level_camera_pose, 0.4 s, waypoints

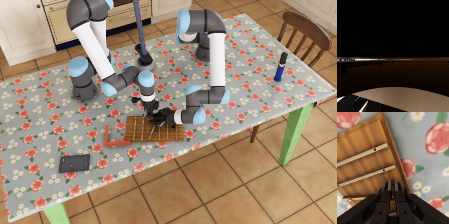R -120 1349 1221, 1 100 0, 35 0 94, 4. L -100 1353 1214, -87 37 32, -34 0 -94, 30. Camera 2151, -1 73 68, 100 1 0
R470837555501600500535500594004 L475838553413537532466500406030

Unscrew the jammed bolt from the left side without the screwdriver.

R470838555501600500535500594000 L475838554413537532465500406020
